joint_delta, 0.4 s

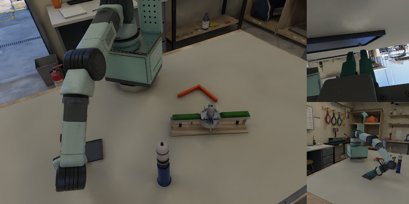R joints -9 91 6 39 -38 101 -26, 501 -53 37, -56 -63 -53, 75 -66 1, 11. Camera 799 422 670, -68 -28 -68, -32 94 -7

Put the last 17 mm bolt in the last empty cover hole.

R504498499507502496503500
